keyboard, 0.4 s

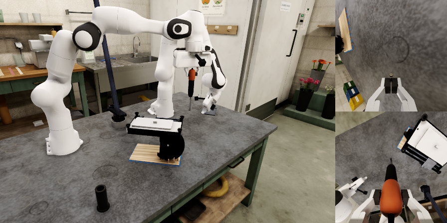R 128 232 999, 1 100 -5, -94 -1 -35, 34. L 258 564 1265, -50 77 -40, 26 58 77, 2. Camera 649, 1 41 91, 100 -2 0

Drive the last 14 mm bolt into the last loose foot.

R> d36 f37 w48 i1 x34 L> a15 r10 s39 i2 q17 j16 x2
